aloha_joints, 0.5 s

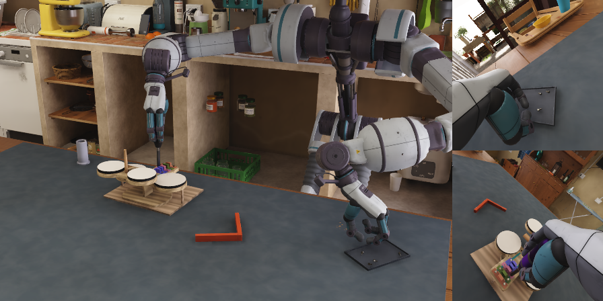R joints 35 80 -4 117 76 -60 8, 628 -454 952, -1 -1 -100, 94 34 -1, 25, tips 22 36 153, 34 81 155, 10 82 154. L joints 100 42 -90 99 50 -110 144, 725 268 787, 3 2 -100, -6 -100 -2, 0, tips 24 -45 133, 27 -72 136, 8 -54 93. Torso joints 418. Base. Camera 2017 472 1547, -84 -41 -37, -44 90 0
[1.740, 0.725, -1.573, 1.731, 0.873, -1.926, 2.510, 0.00, 0.024, -0.045, 0.133, 0.027, -0.072, 0.136, 0.008, -0.054, 0.093, 0.603, 1.392, -0.077, 2.039, 1.330, -1.046, 0.147, 0.21, 0.022, 0.036, 0.153, 0.034, 0.081, 0.155, 0.010, 0.082, 0.154, 0.418, 0.000, 0.000, 0.000]

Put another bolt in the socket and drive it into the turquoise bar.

[1.739, 0.725, -1.573, 1.732, 0.873, -1.926, 2.510, 0.00, 0.024, -0.045, 0.133, 0.027, -0.072, 0.136, 0.008, -0.054, 0.093, 0.572, 1.408, -0.055, 2.044, 1.339, -1.030, 0.149, 0.09, 0.023, 0.062, 0.144, 0.031, 0.070, 0.151, 0.009, 0.067, 0.148, 0.418, 0.000, 0.000, 0.000]
